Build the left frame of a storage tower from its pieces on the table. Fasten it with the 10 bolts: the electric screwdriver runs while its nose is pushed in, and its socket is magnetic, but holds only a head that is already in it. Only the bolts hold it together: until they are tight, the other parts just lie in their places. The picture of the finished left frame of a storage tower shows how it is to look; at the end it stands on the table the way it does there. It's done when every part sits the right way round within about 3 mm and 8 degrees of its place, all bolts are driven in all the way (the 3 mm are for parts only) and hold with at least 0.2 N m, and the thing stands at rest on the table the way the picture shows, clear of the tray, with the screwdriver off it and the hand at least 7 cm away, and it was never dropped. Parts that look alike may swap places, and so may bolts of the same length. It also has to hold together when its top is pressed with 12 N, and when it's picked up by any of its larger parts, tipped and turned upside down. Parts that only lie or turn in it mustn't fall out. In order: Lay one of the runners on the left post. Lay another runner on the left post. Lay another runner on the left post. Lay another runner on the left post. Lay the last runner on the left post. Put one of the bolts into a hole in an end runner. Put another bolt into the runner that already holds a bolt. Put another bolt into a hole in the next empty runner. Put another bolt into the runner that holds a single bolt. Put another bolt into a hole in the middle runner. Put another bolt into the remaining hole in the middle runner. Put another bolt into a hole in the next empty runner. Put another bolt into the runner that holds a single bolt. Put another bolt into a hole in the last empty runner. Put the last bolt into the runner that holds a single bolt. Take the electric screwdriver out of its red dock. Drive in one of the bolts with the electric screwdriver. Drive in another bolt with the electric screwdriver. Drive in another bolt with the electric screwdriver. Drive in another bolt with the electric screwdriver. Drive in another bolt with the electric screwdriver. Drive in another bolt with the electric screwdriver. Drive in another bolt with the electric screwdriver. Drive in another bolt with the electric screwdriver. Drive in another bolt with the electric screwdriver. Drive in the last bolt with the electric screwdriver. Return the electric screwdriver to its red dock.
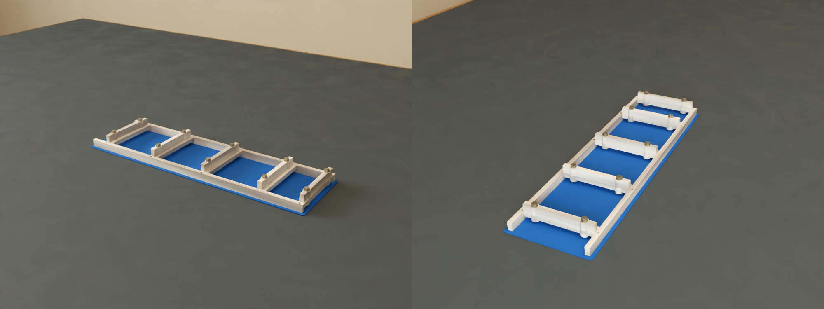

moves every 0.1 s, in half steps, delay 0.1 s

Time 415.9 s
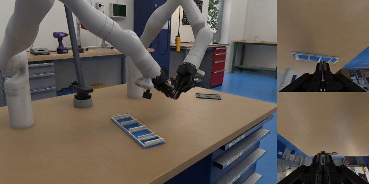C515 R536569491553570547434500575014e434474417 L544571497454579458567499426002e556445571

R507508501500500500500
hold
R500500500
hold
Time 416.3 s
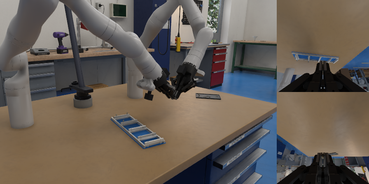C515 R537570492553570547433500575014e436475418 L544571497455579458567499426002e556445571

hold
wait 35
R501502501
R504504501
R506506503
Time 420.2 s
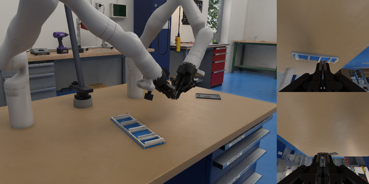C515 R537570492553570547434500575014e436475418 L544571497455579458567499426002e556445571

R503504503
R500502503
hold
R500500500500500500486
hold
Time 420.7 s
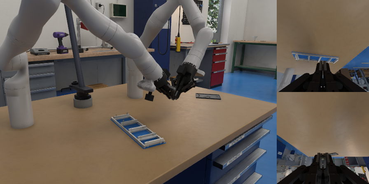C515 R538571492553570547434500575014e437476418 L544571497455579458567499426002e556445571

hold
hold
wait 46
L500500500500500500504
hold
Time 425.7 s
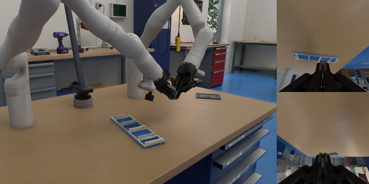C515 R538571492553570547434500575006e437476418 L544571497455579458567499426002e556445571

hold
hold
L501500501
L504496504
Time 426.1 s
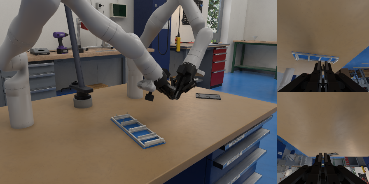C515 R538571492553570547434500575006e437476418 L544571497455579458567499426010e556445571

R497498500 L507492507
R493494499499498499500 L510486512501498501503
R492490500496496499500 L508482521504494504503
R489488506491492497500 L505476532509488505503
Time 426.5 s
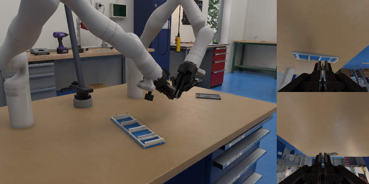C515 R537571492553570547433501574006e437475418 L545569499454578458568500426010e555444572

R483490515487488496500 L501476545512482508503
R478492526481482493500 L500474558514474511495
R477494536476474491500 L498474569519468515500
R476496552470466491500 L491476577523464516500
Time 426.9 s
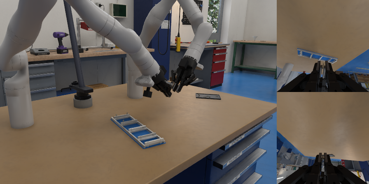C515 R534569495552573546427509568006e436470422 L546564508456579458577509436013e549439578

R475500562466462490500 L491482582525458518504
R471504566464458491500 L490486584526456519500
R471506563466456490500 L493486584526456519500
R472508553466456490500e520486549 L494486582526456519500
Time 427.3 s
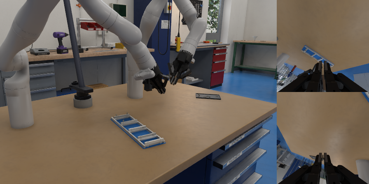C515 R529568507545579541413528540006e440463434 L545560525458581459589529465006e538433584

R472508545466454493500 L500488579526454519500
R474504533466452493500 L508492573526454519500
R477504525469452492500 L513496568525454520500
R475506515472452495500 L522498564525454520500
